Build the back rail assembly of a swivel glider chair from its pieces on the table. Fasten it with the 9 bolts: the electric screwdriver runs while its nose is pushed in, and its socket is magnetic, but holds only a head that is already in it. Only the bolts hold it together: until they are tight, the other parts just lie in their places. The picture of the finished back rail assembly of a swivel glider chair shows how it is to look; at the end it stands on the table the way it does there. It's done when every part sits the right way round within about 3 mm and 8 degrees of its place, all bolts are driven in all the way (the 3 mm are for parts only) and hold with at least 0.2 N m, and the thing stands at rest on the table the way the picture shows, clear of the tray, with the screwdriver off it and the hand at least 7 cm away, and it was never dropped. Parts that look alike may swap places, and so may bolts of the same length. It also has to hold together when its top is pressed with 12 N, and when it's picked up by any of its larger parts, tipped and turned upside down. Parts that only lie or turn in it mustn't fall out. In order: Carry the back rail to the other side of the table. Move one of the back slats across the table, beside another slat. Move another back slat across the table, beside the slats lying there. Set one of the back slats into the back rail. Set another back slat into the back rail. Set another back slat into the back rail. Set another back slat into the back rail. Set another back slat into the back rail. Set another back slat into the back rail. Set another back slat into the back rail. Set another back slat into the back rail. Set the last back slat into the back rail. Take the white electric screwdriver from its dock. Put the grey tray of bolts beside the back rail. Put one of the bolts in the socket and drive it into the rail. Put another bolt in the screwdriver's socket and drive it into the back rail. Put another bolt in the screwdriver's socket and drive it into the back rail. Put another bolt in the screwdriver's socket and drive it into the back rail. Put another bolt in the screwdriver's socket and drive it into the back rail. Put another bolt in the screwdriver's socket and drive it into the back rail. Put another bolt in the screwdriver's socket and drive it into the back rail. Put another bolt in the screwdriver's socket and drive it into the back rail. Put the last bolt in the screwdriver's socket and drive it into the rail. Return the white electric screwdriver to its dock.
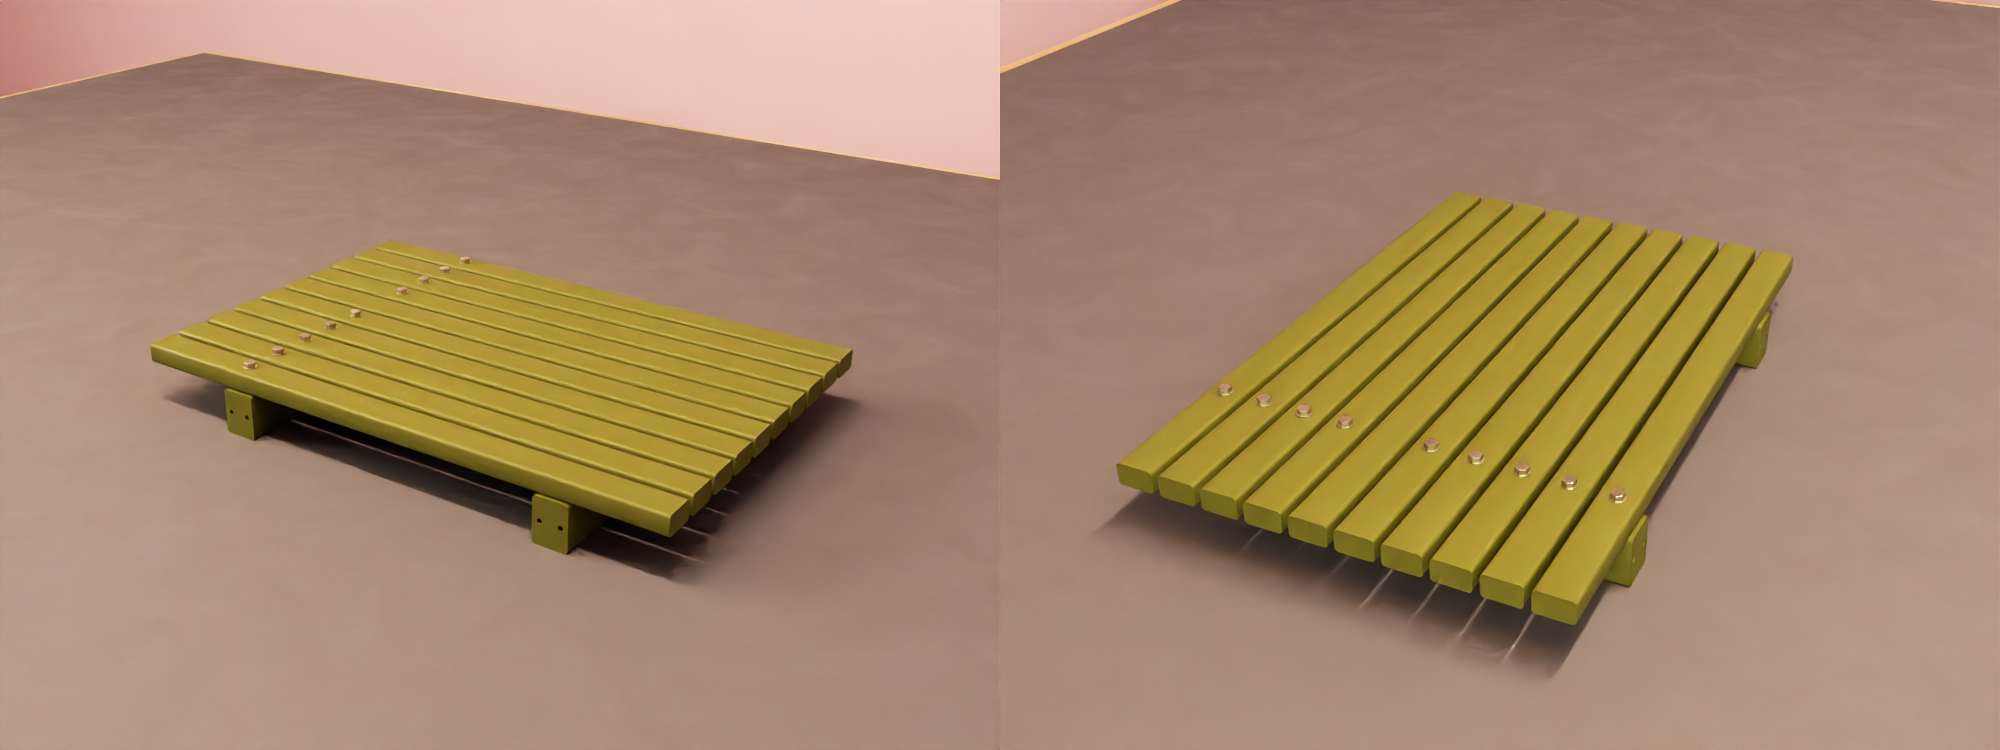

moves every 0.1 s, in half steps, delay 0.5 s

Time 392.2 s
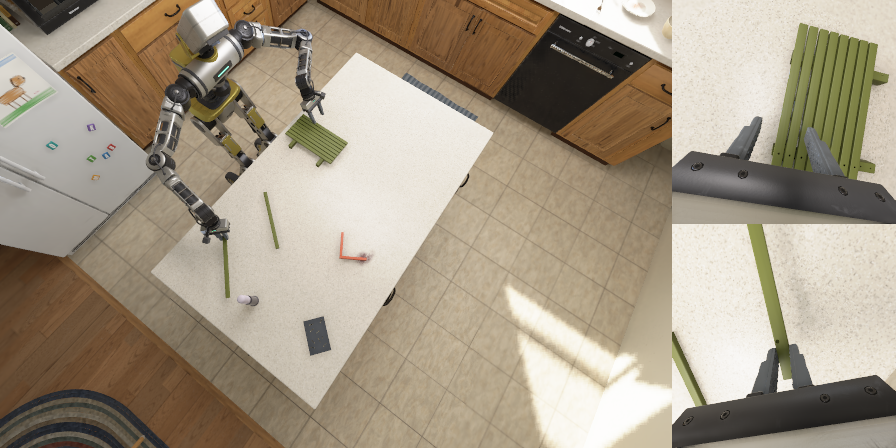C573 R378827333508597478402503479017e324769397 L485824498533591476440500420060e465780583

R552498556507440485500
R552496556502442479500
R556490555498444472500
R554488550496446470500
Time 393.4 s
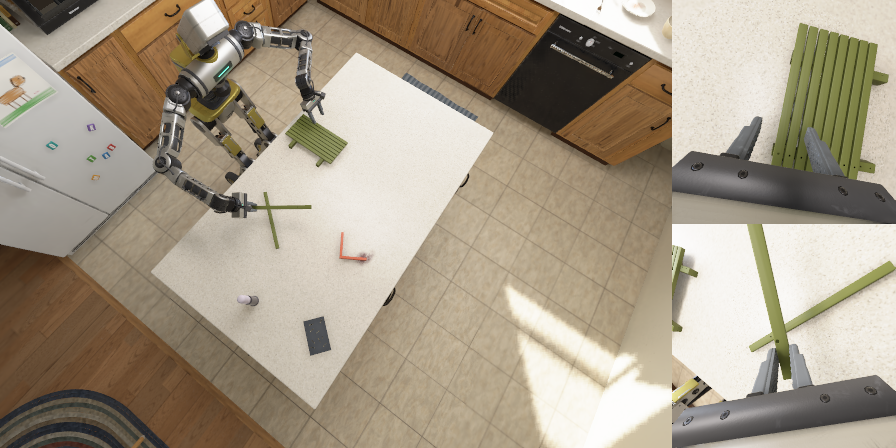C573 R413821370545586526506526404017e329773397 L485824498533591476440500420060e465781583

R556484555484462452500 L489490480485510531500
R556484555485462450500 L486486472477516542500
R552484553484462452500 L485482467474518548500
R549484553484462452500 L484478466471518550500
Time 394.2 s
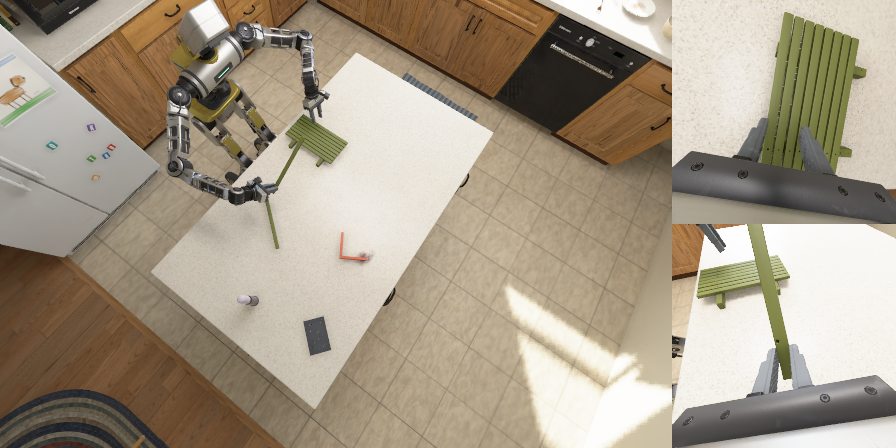C573 R436814394562559551572482433017e338783399 L483822494512593465437480425044e465781584

R549480553478484443500 L483468471464516549500
R550478552480486442500 L486470472464514549500
R550480552480486442500e538534530 L489470472463514548500
R547484549480488447500 L488468470463512548500
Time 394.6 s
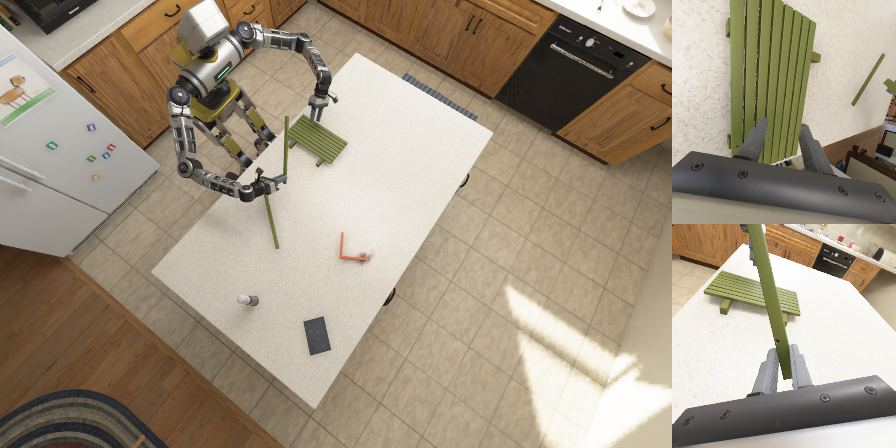C573 R449811407566541563572443461017e347791403 L479816486468576444445437446044e464786579

R542484543481488452500 L483466471464512546500
R536488537484490457500 L478472471473510535500
R532492530488492464500 L469480471483506522500
R525490523490492473500e546518542 L459490470490502513500
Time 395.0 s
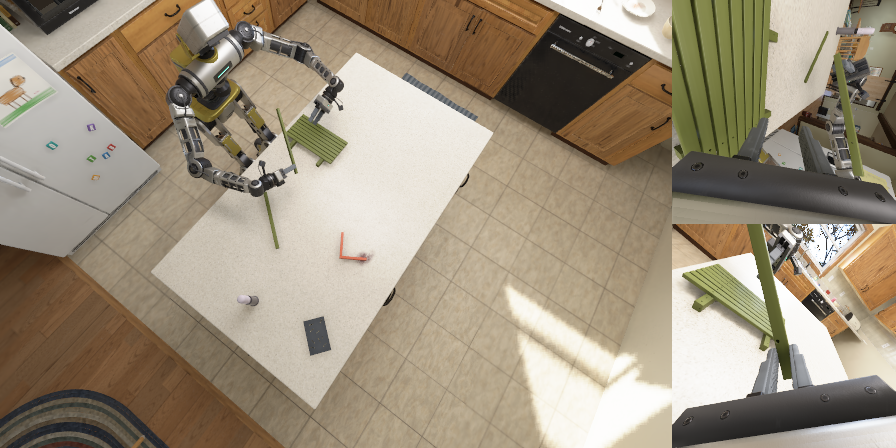C573 R458807418571524566548415478017e352798408 L476810480441546434466411469044e463791572

R517494514493494482500e547528557 L457498472e490516504
R507504507e529524544 L462500478
L473500484
R500500500 L486500491
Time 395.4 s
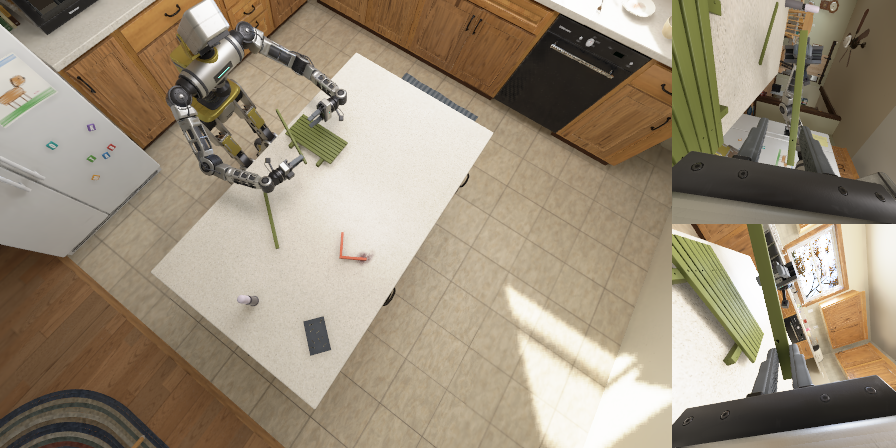C573 R468803428571506571514401495017e362803415 L473803474426506433495400496044e460797560

hold
L500502500
hold
hold
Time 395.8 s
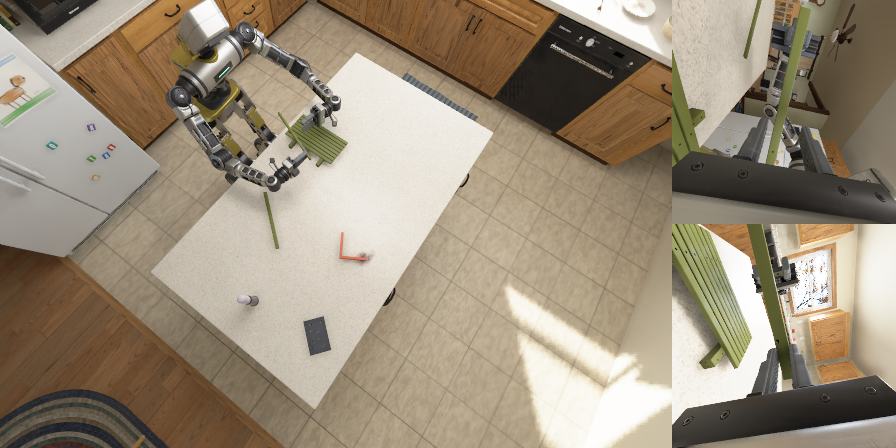C573 R472803431568500573500400500017e370807425 L465802468426499433501400501044e458801559

hold
hold
hold
hold
L497500497500500500490
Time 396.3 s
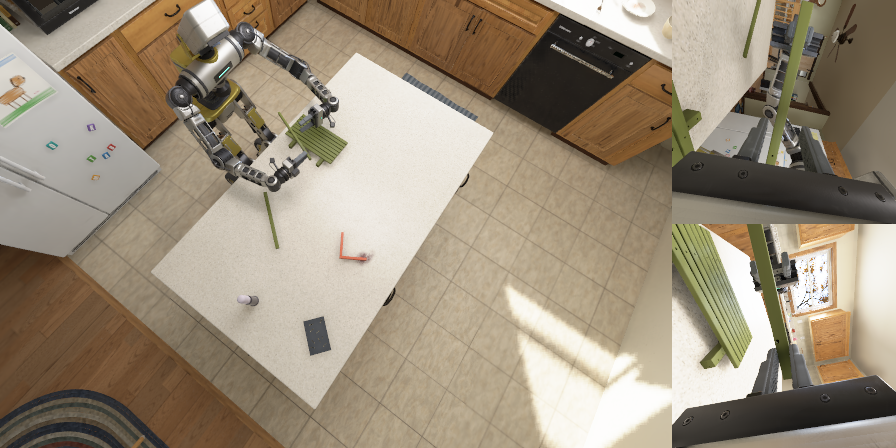C573 R472803431568500573500400500017e370808425 L463802467426499433500400500044e457802559

L483504488
L469506480
L466506477501500501500
L471504478
L473502484
L480500488
hold
L499500499
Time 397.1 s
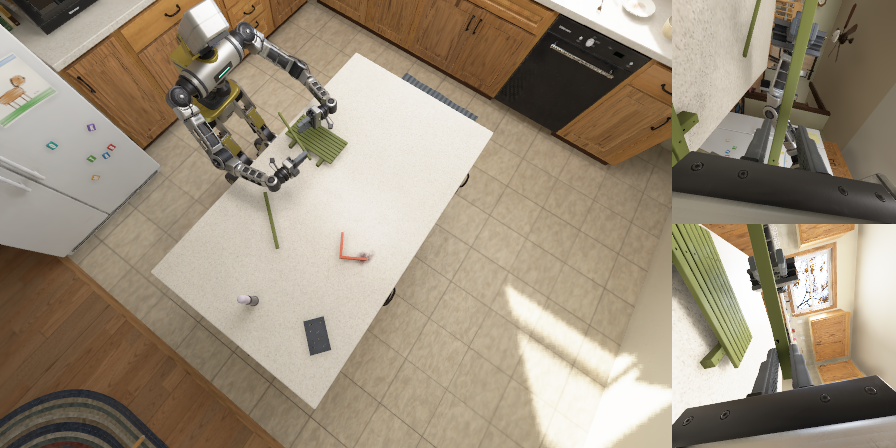C573 R472803431568500573500400500017e370808425 L459803465425499433500400500034e456803558

L500500500500500500466
hold
hold
hold
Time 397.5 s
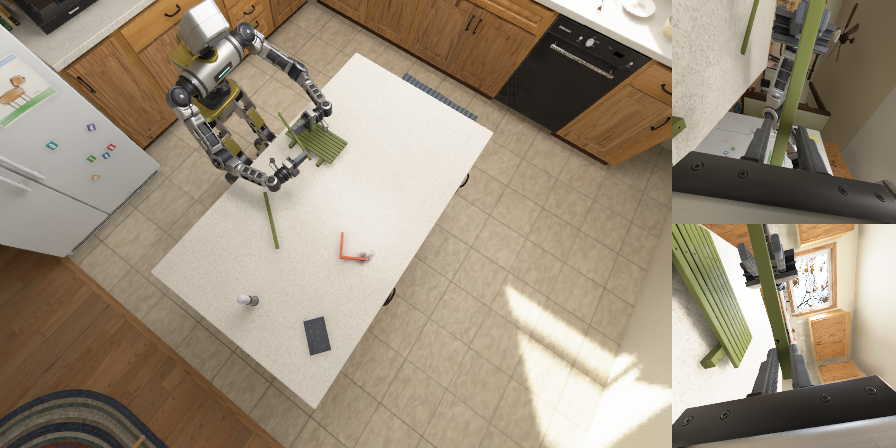C573 R472803431568500573500400500017e370808425 L454803461425499433501400500034e455805558

hold
hold
hold
hold
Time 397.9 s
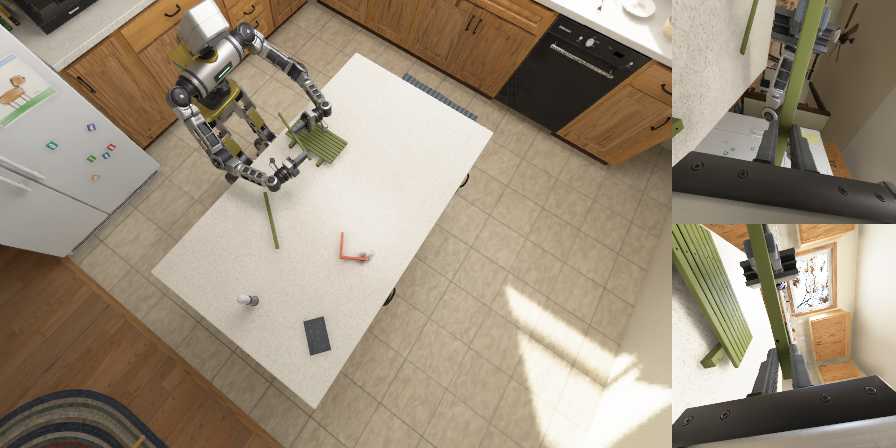C573 R472803431568500573500400500017e370808425 L453803460426499433501400500017e455805557

hold
hold
R500498500500500500527
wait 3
R496502499
R478504488
R458504477
R450502471
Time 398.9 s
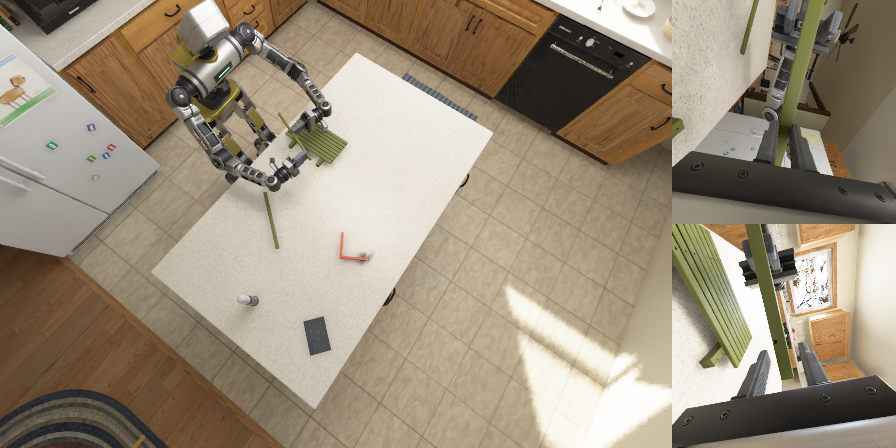C573 R472803431568500573500400501044e370807425 L453803460425499433501400500017e455805557

R450500471
R455500474
R464498480
R479498490
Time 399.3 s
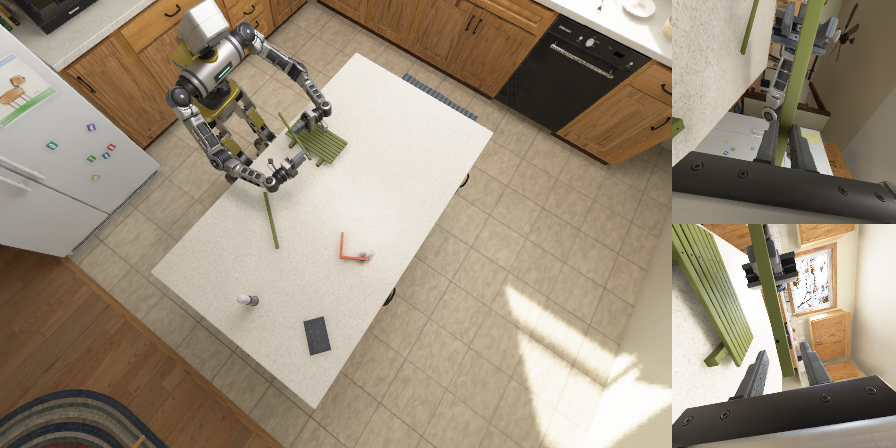C573 R467803428568500573500400500044e367809424 L453803460426499433501400500017e455805557

R493500496
hold
hold
hold
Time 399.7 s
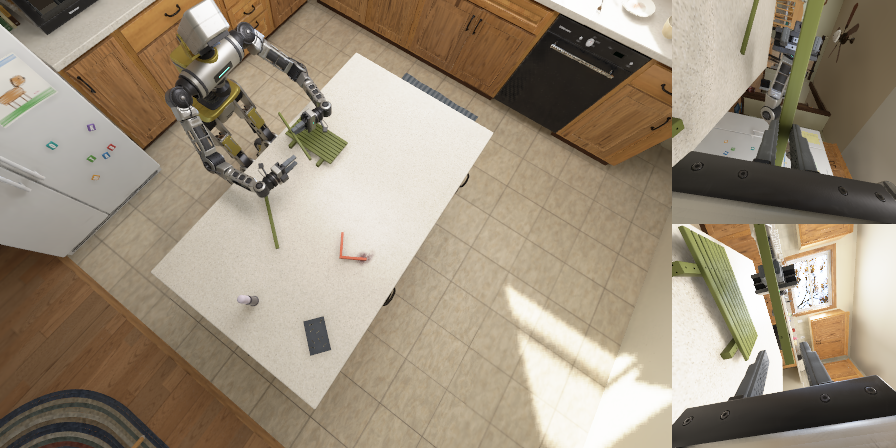C573 R457803423568500573500400500044e359811421 L453803460426499433501400500017e455805557

hold
hold
hold
hold
hold
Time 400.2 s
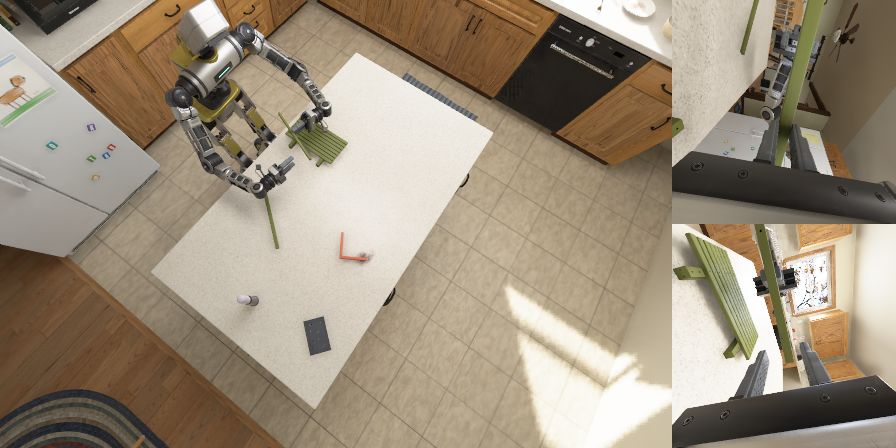C573 R456803422568500573500400500044e358811421 L453803460426499433501400500017e455805557

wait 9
R499502496503502509516 L500506500507500493500
R495506489510508524500 L501516499520498480500
R490508481515512538500 L503524497532498467500
R486510477518514550500 L504530496539498460500
R486512474519514554500e469476468 L507532496542496457500e534444500
R485512473520516555500 L510532496543496455500
R482512473520516555500 L511530497542496454500
R482512473520516555500 L511528497542494454500
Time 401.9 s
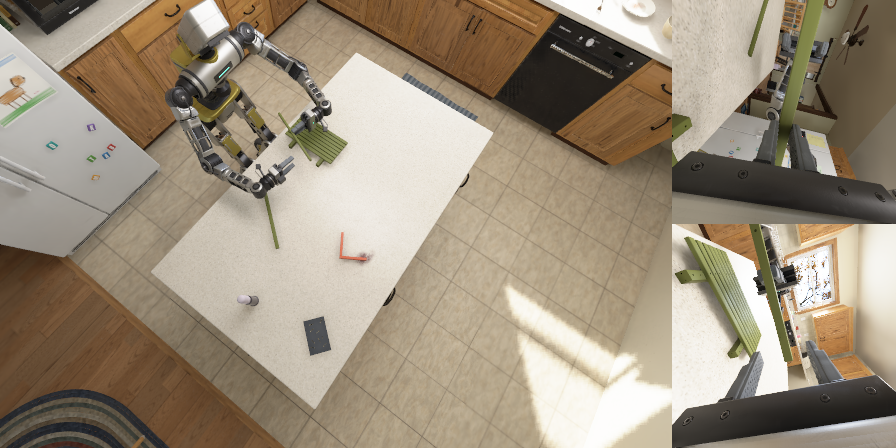C573 R456804421570504571509400497060e357811420 L454805460426509433494400493017e456803558

R483512471519518554500 L513526499542494454500
R483512471518522553500 L514524500540494455500
R485514473518530550500 L514524500540494455500
R485514473518536547500 L514524500540494453500
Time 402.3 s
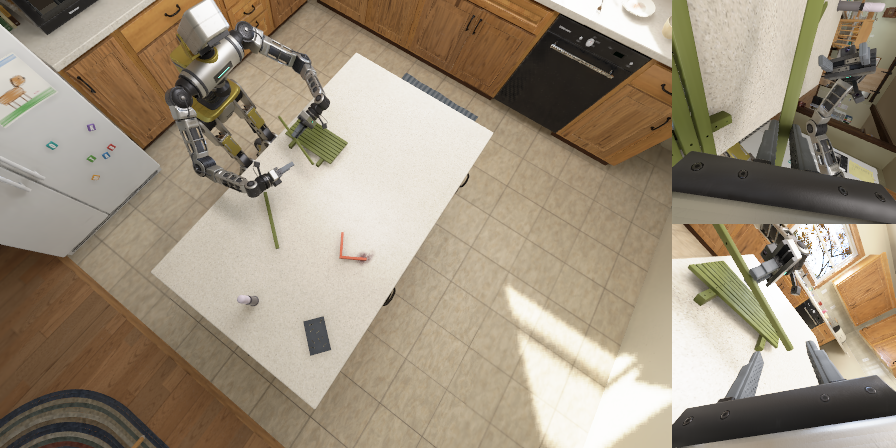C573 R452807415572525565549416478060e350805412 L455813459440556443461417459017e464789557

R483514471516538545500 L514522500540494453500
R482512473515538544500 L514518503539492454500e487456432
R482512473515538544500 L514516503537492452500
R481512471515538544500 L514514503537494452500
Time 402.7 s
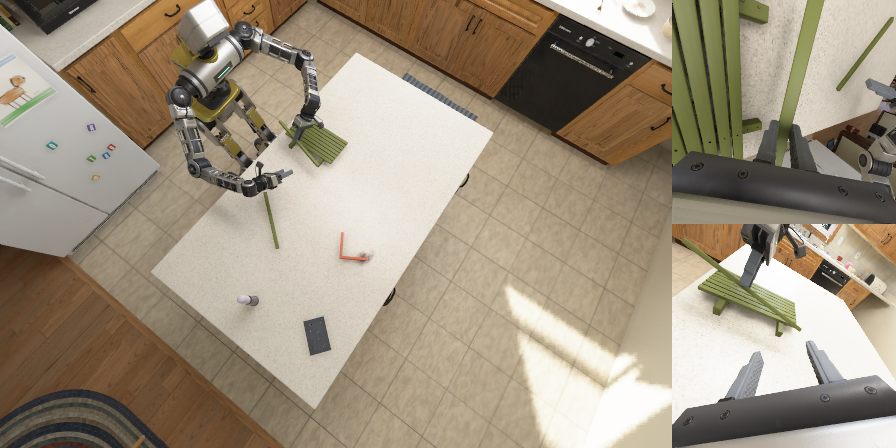C573 R449809409567545559573446459060e348799408 L458819459467588464441452435017e467779548

R481514471515540544500 L513518502537494455500
R481512471514544540500 L513522502533494457500
R481512471511548534500 L510528502525496468500
R481512471508550531500 L504532501510498485500
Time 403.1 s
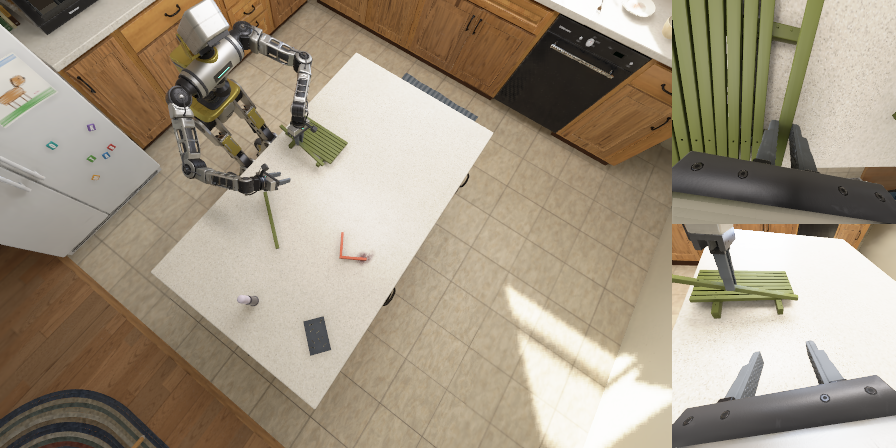C573 R445812404564560548572474436060e345795405 L461823459498599490435491425017e466772537

R481508469505552528500 L499534501
R481508469504554527500 L497532500500500500500
R481510469504556527500 L499522499
R482512470507556527500
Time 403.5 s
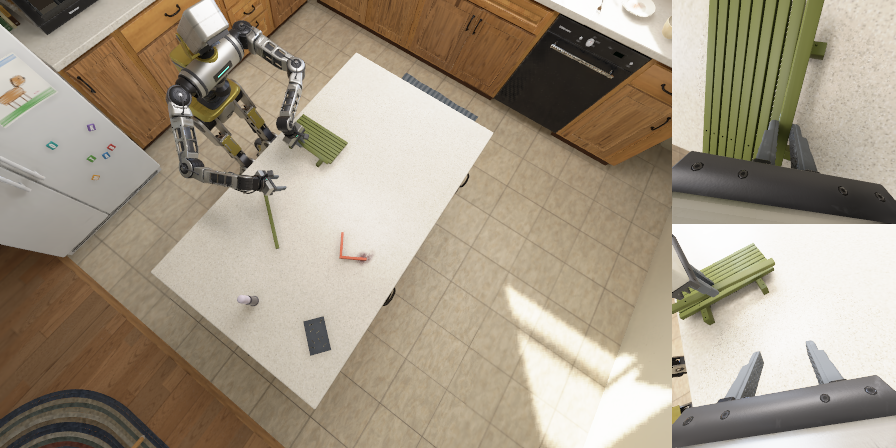C573 R441815397555577534548505412060e345789402 L464828460535592520445537426017e456769518

R482510473505554526500
R482510473502554523500
R482508473500556517500e506490494
R482508470496560513500 Le501494499
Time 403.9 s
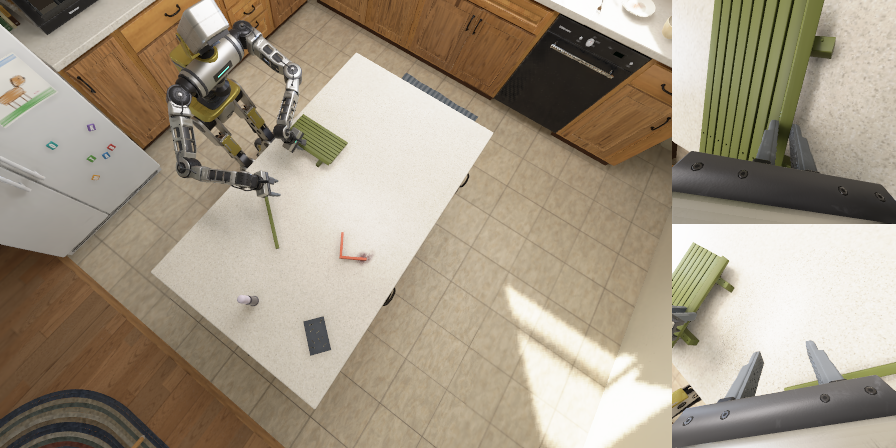C573 R436817390547587516508515401060e344787401 L464835460538590523447541426017e455772517

R481506469493560507500
R479506470491560506500
R479506470491560506500
R481506471491560506500
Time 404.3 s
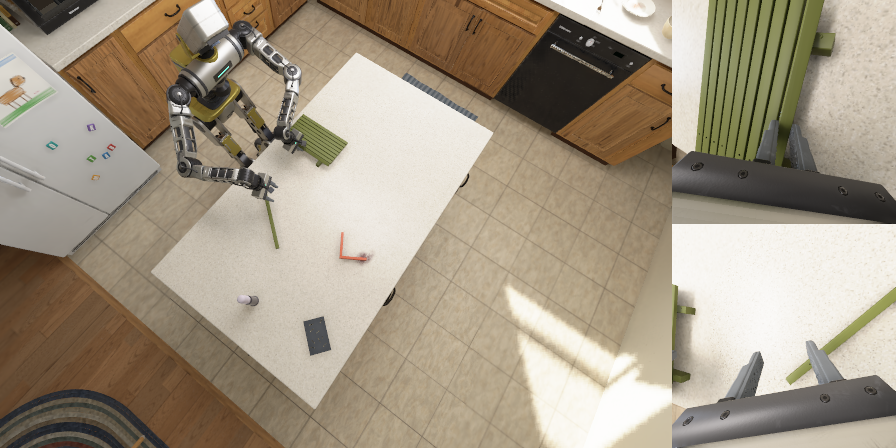C573 R433820383535594502464515408060e346785400 L464836460538590523447541426017e455773517

R482508473491556506500
R483514477491552506500
R486520483493540504500
R493526490496522501500
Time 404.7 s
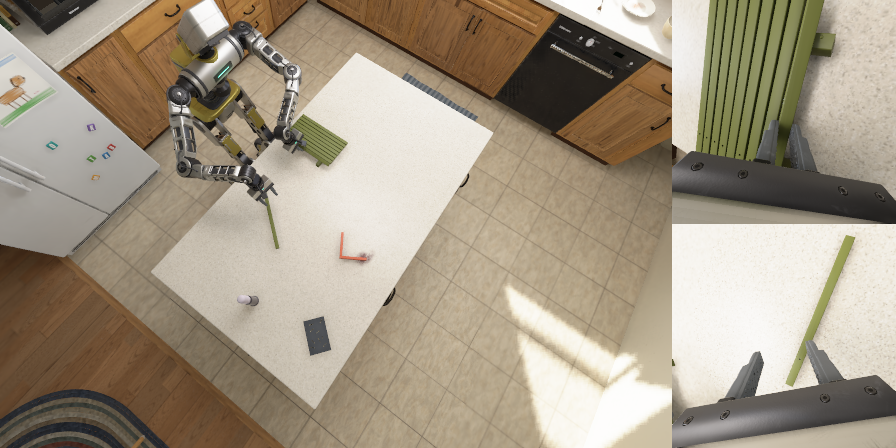C573 R428821377525595482426507433060e346785400 L464836460538590523447541426017e455772517

R499530496
R499528499
R500520500
hold
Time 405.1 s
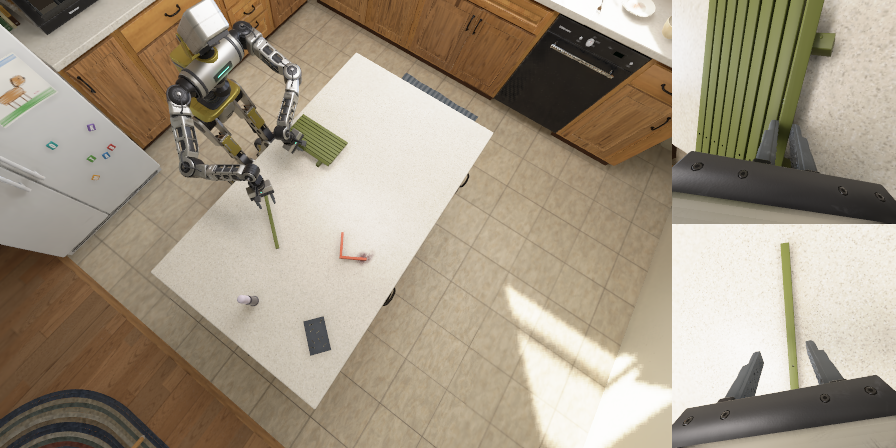C573 R424823371511594469405500468060e349787402 L464836460538590523447541426017e455772517

hold
hold
hold
hold
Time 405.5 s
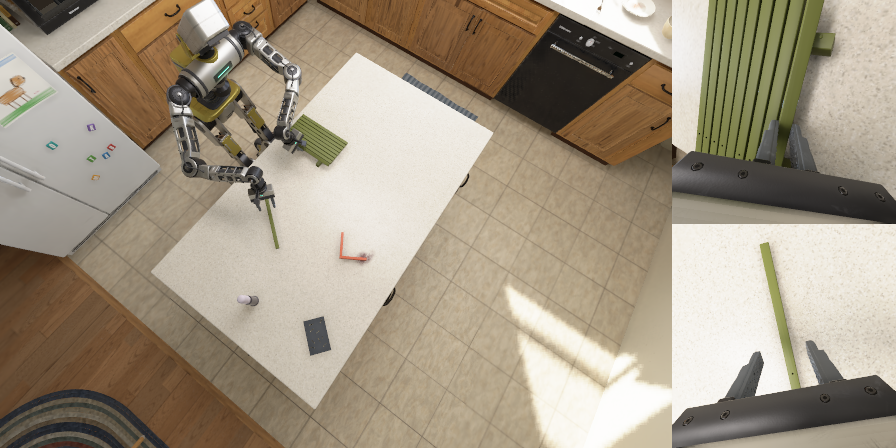C573 R424829370509594467404500474060e349789402 L464836460538590523447541426017e455772517

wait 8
L500502500
L500504500
L501506499
L501508499
hold
L500504500
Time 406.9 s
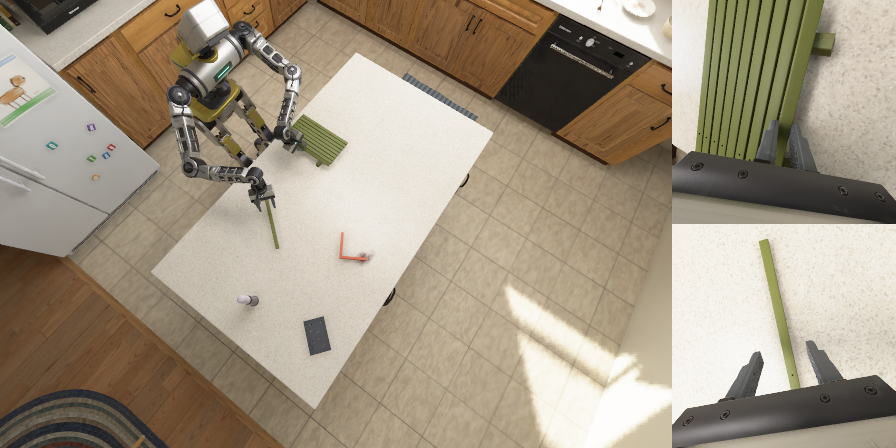C573 R424830370509594467404500473060e349789402 L464836460538590523447541426017e455772517

hold
hold
hold
hold
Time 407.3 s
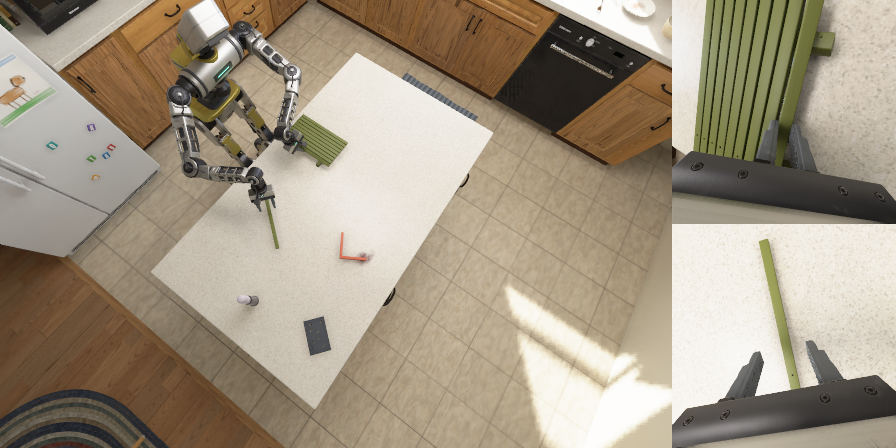C573 R424830370509594467404500473060e349789402 L464837460538590523447541426017e454772517

hold
hold
hold
hold
hold
hold
hold
hold
hold
hold
hold
L500504500500502500500
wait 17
L500504500500502503500
L499506501500504503500
hold
hold
hold
hold
hold
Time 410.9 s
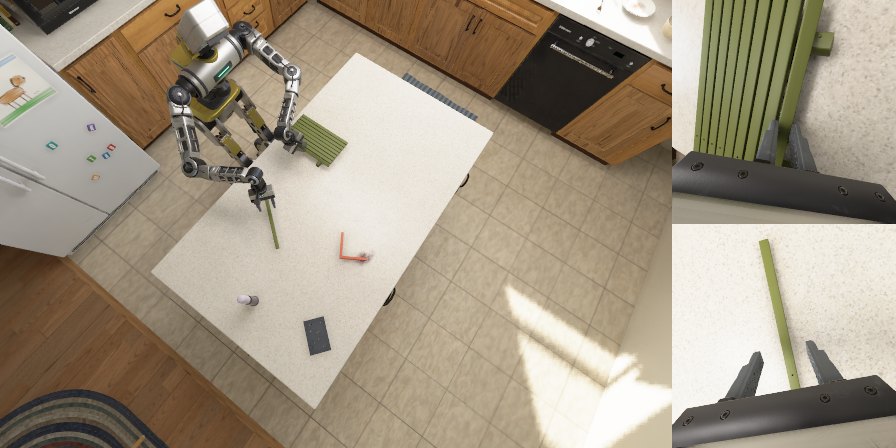C573 R424830370509594467404500473060e349789402 L464837460538590522446541427017e454772517

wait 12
L499506501501502501514
L499506501501502501510
hold
hold
hold
hold
L499494499500500500533
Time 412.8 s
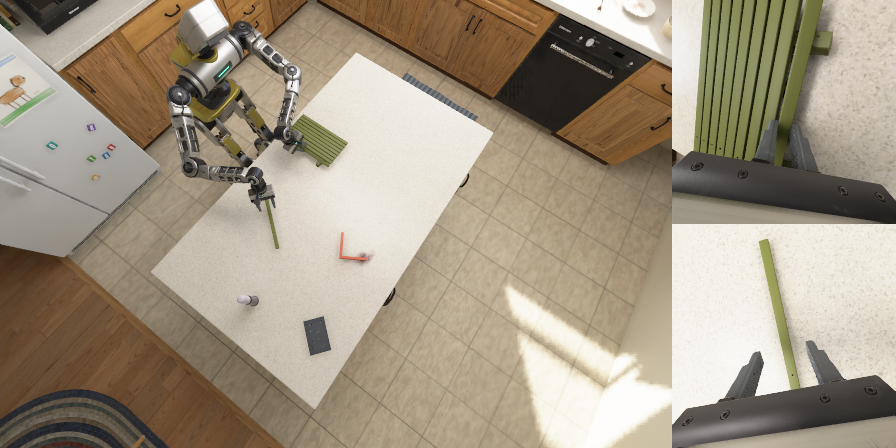C573 R424830370509594467404500473060e349789402 L464837460538590522445541428030e455772517

L490476496497500500500
L483462494490500501500
L484464501472502502500
R500500500 L489470508459504504500
L491474514457504505500
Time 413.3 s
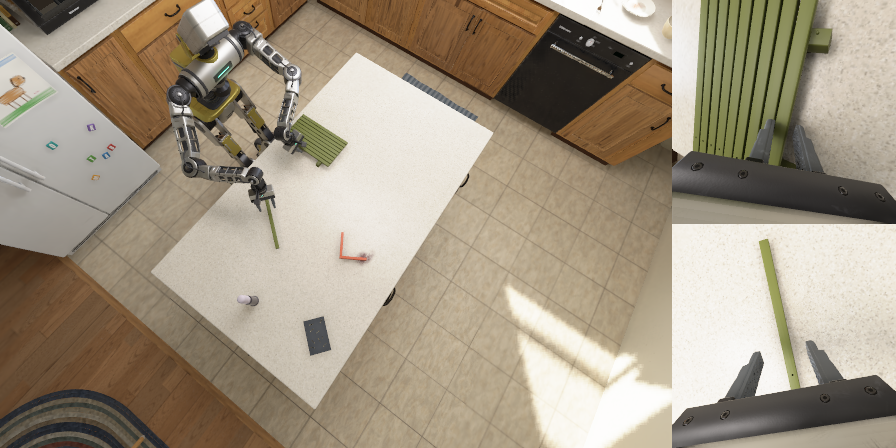C573 R424830370509594467404500473060e349789402 L464837460537590522444541428028e455773517

L493476513463502505500
L494480511470502504500e525496557
L497484508477502502500
L497490506483502503500
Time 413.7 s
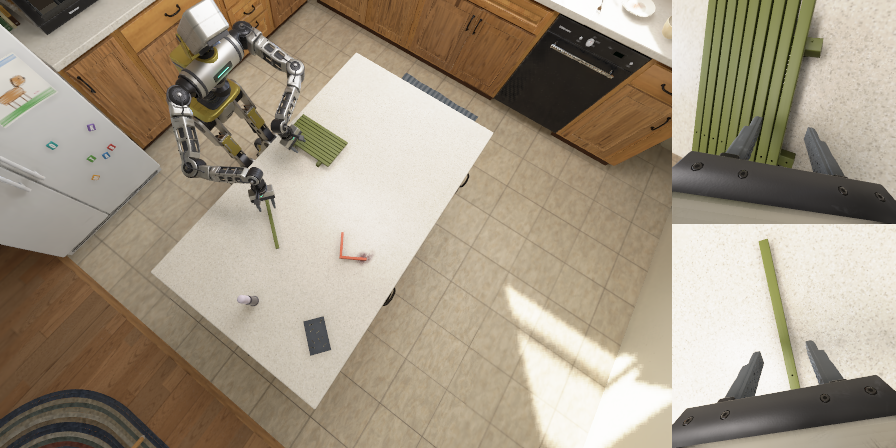C573 R424830370509594467404500473060e349789402 L461830460537593508443529423060e458770522

L499494504489502503500
hold
L500498500
hold
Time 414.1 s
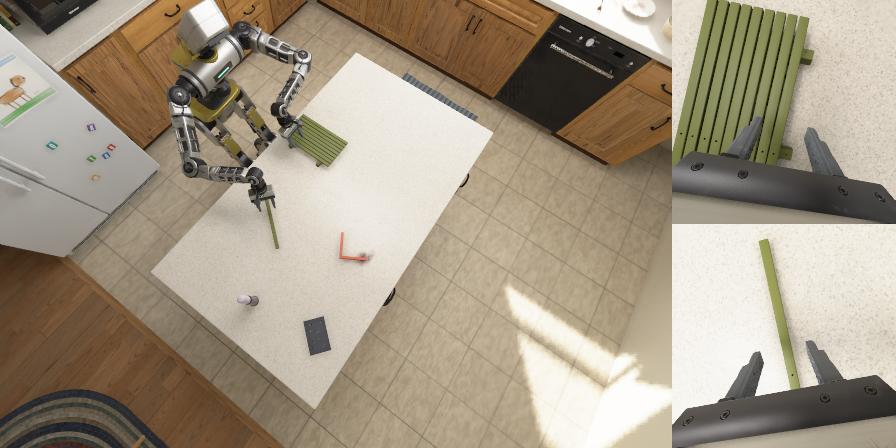C573 R424830370509594467404500473060e349789402 L460825462534592483441507420060e466770538

L500500500
hold
hold
hold
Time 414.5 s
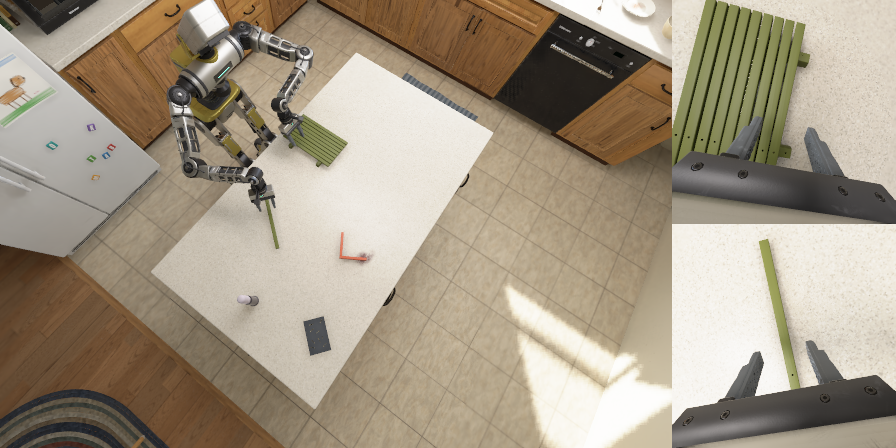C573 R424830370509594467404500473060e349789402 L459824463533591476440501420060e468770543

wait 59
R500500500500500500476
R500516489508500503500
R502540473521500505500
R503550472525500506500
R503548480518500505500
R503538489510500502500
R501532496
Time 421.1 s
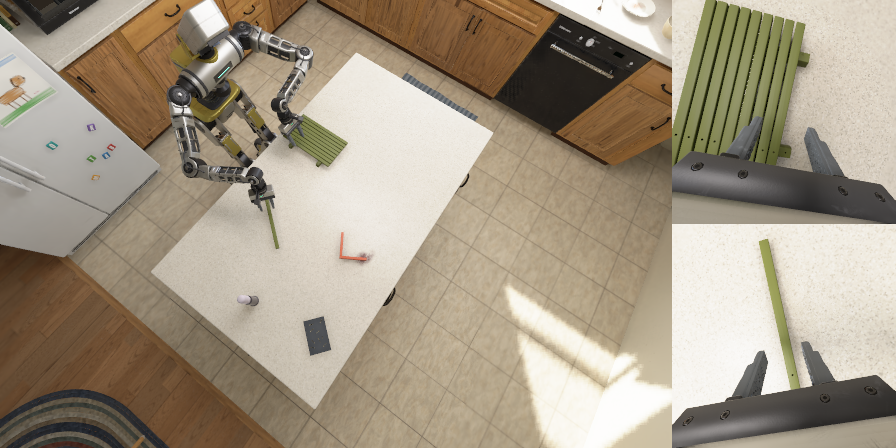C573 R424831369508595469404500474036e350789403 L459824463533591476440501420060e468770543

R500520500
hold
hold
R500500500500500500464
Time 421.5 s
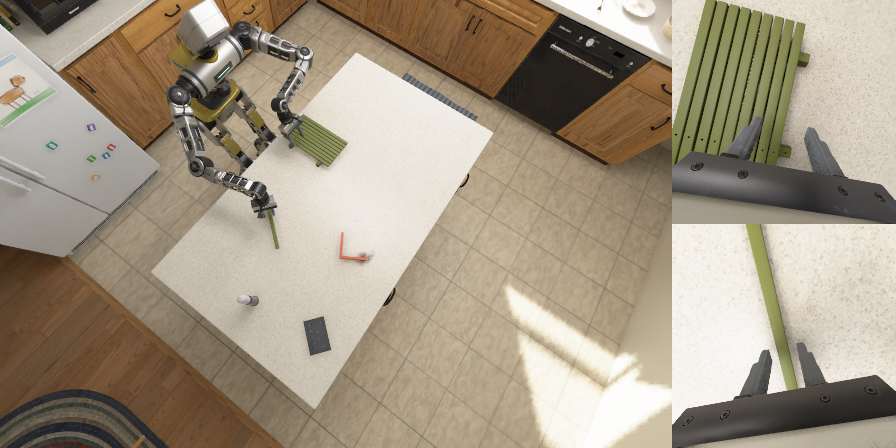C573 R425841365505598483404500473036e356789404 L459824463533591476440501420060e468770543

hold
hold
hold
hold
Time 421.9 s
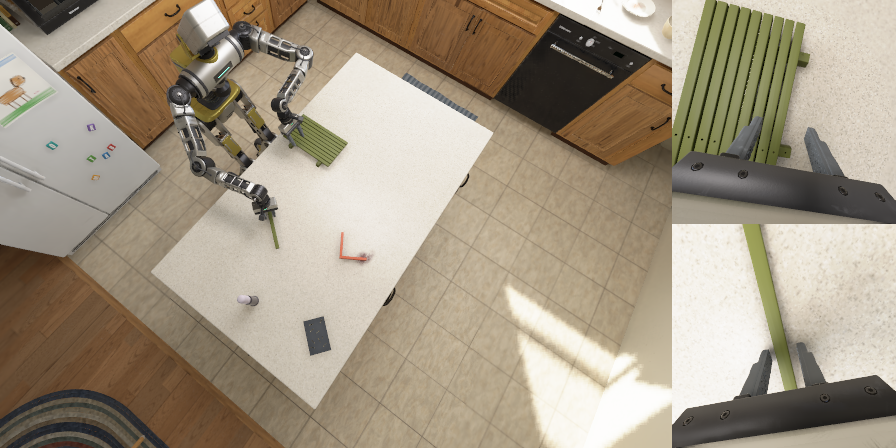C573 R425844365505599484404500474036e357790405 L459824463533591476440501420060e468770543

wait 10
R500496500 L500500503
R501472499 L507492527501498501500
R504442501 L516480557501498504500
R510432519500498500500e500474489 L526470575503498506500
R518440538503492497500 L530468585504498507500
R526464564506486494500 L533466591506498509500
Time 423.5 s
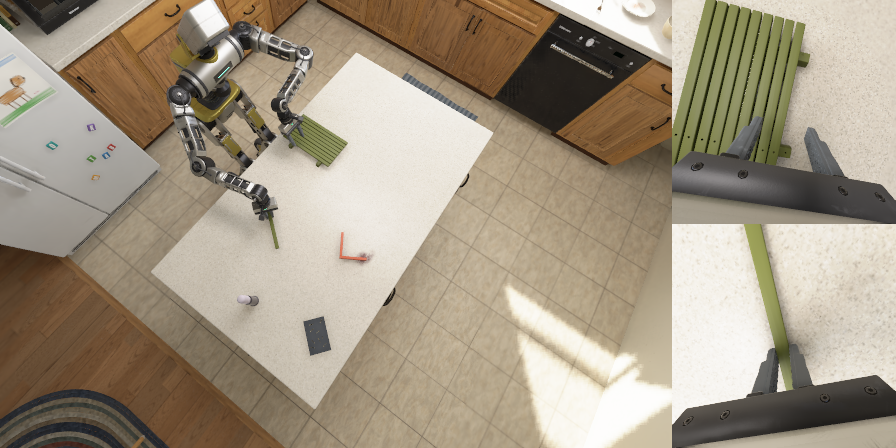C573 R425844365505599483404500473017e357790405 L459824463533591476440501420060e468770543

R534486587507482490500 L534466595506498509500e500474598
R541496602509480489500 L533464597507498507500
R541496608509478489500 L528464598507498507500
R541496605509478489500 L528464595506498509500
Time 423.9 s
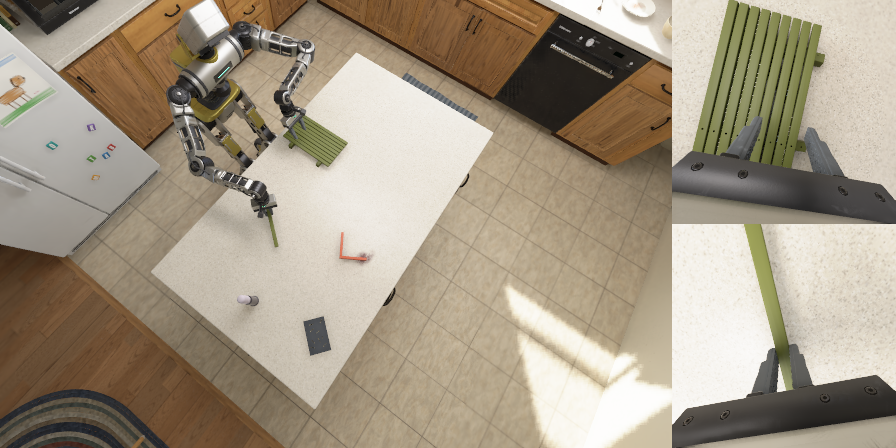C573 R426833367505599484404501472017e357786403 L463819476530593478441500419060e471767559

R540500601509480489500e511516514 L528466592506498509500
R540500598509480489500 L527464591507498507500
R538498600509480489500 L523462592506498506500
R541496600507478487500 L521466588504498507500
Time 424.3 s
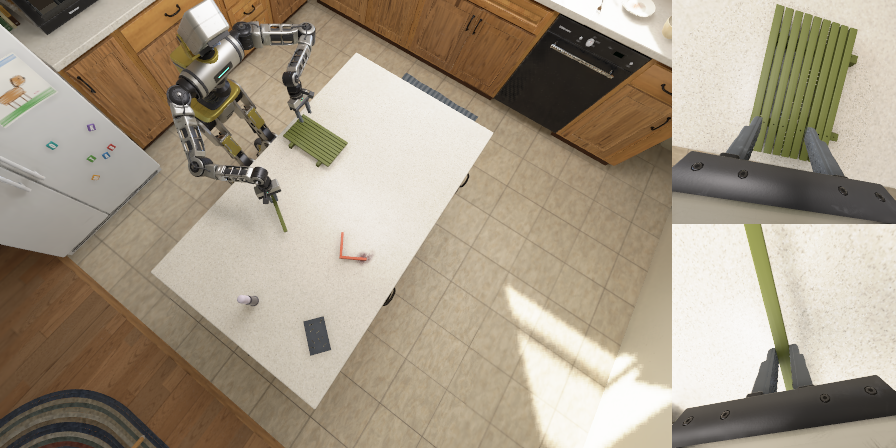C573 R433829384513599490408508461017e356790404 L470812494526595482442500418060e470763575

R542496598507478487500 L520472581504498507500
R540496595509480489500 L517476567506498506500
R537496595509480489500 L515478555504498504500
R540496595507478487500 L511484540503498503500
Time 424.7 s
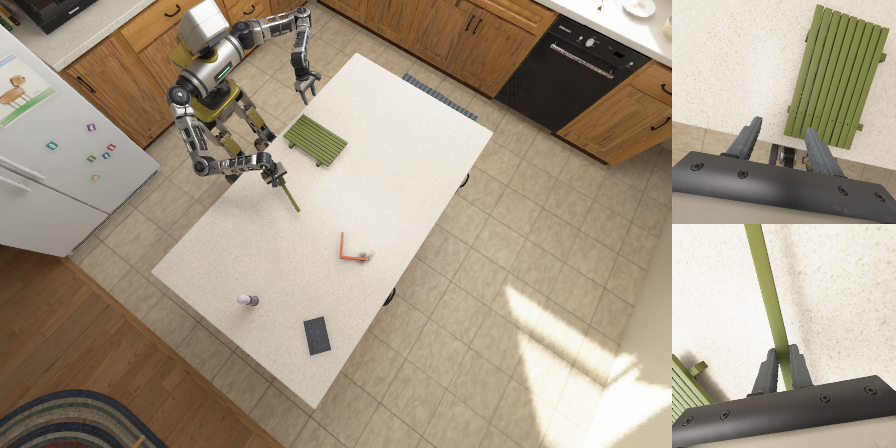C573 R441829406522597498417518448017e359794408 L475804515521597486443500418060e464759595

R541498594506480489500 L510492527503498503500
R537504584507482490500 L505496514
R529510573507482490500e522508523
R519520551504488493500
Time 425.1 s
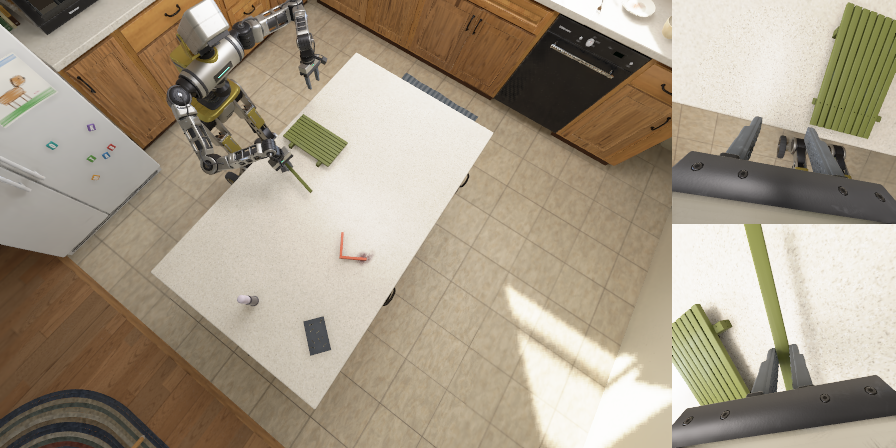C573 R450828428530595508428529437017e365798413 L480798533516598488444499417060e456757608

R511528528
R504530513
R500526503
R499514499
